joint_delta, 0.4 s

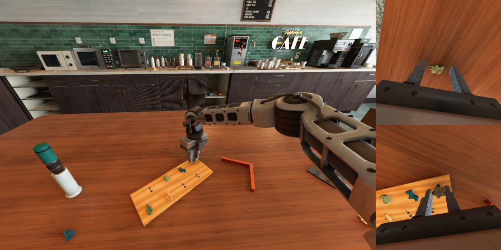R joints 94 25 -112 71 -79 72 19, 540 -155 37, 0 1 -100, 41 -91 -1, 28. L joints 62 72 -68 63 -95 82 -97, 425 574 27, 0 0 -100, 100 7 0, 53. Torso joints 325. Base. Head -14 30. Camera 127 -22 463, 83 -21 -51, -25 -97 0

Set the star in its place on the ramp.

R493499499499496494496472 B500500500
